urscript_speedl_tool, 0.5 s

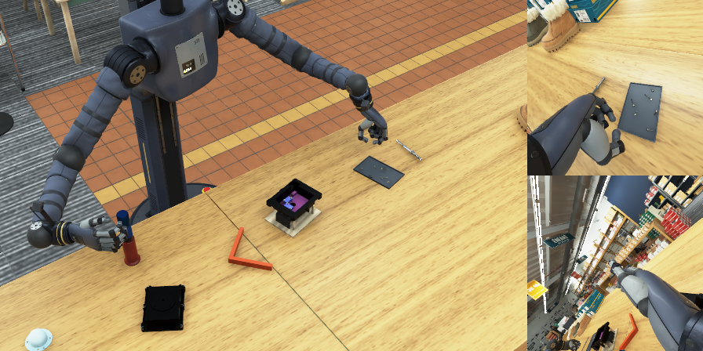R -381 1159 1119, 83 -10 54, 53 -12 -84, 0, tips 65 96 80, 23 80 105, 5 84 111, -13 79 106, -32 68 91. L 357 1342 1642, -23 95 -21, -97 -24 0, 7, tips 17 -31 106, 18 -63 108, 6 -44 74, -10 -40 66, -21 -39 59. Base. Camera 1415, 0 67 74, 100 1 0

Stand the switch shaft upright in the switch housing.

speedl(in_tool([0.000, 0.000, 0.000, 0.00, 0.00, 0.00]), a=5) # right
rq_move(255) # right
set_thumb([0.000, 0.000, 0.000]) # right
set_index([0.000, 0.000, 0.000]) # right
set_middle([0.000, 0.000, 0.000]) # right
set_ring([0.000, 0.000, 0.000]) # right
set_little([0.000, 0.000, 0.000]) # right
speedl(in_tool([-0.102, -0.147, -0.020, 0.35, -0.18, -0.53]), a=5) # left
rq_move(237) # left
set_thumb([0.000, 0.000, 0.000]) # left
set_index([0.000, 0.000, 0.000]) # left
set_middle([0.000, 0.000, 0.000]) # left
set_ring([0.000, 0.000, 0.000]) # left
set_little([0.000, 0.000, 0.000]) # left
set_base([0.000, 0.000, 0.000])
